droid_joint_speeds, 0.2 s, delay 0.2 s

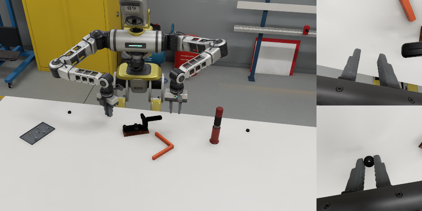R joints 75 38 -84 111 -102 92 -73, 393 -126 53, -1 -1 -100, 58 82 -1, 18. L joints 109 50 -115 107 -81 78 48, 429 227 112, 0 0 -100, -9 -100 0, 32. Torso joints 328. Base. Camera 1684 150 1055, -81 -1 -59, -3 100 2

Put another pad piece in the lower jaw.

[0.06, -0.71, 0.08, -0.84, -0.02, 0.06, 0.94, 0.92, 0.00, 0.00, 0.00, 0.00, 0.00, 0.00, 0.00, 0.71, 0.000, 0.000, 0.000, 0.00]
